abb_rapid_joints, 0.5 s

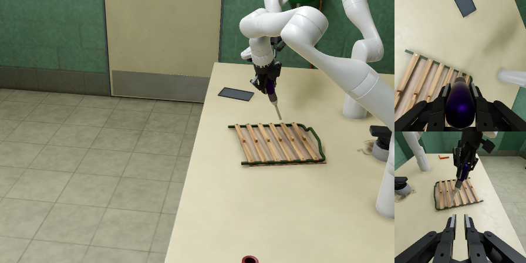R joints -65 43 -48 99 -22 73 121, 437 -338 249, 0 83 -56, 100 0 0, 15. L joints 4 54 -62 76 21 61 -6, 449 -98 203, -23 -43 -87, -71 -54 45, 36. Camera 543 1535 884, 9 -87 -48, -99 -12 3
T_ROB_R: MoveAbsJ [-64.6,43.3,-47.7,98.8,-22.2,73.1,120.8], vmax, fine, tool0;
T_ROB_R: g_MoveTo 15.0;
T_ROB_L: MoveAbsJ [3.6,53.8,-62.3,76.4,20.9,60.6,-5.9], vmax, fine, tool0;
T_ROB_L: g_MoveTo 36.4;

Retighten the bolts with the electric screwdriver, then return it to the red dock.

T_ROB_L: MoveAbsJ [13.1,46.5,-57.9,74.7,27.1,63.8,-14.5], vmax, fine, tool0;
T_ROB_L: g_MoveTo 0.0;
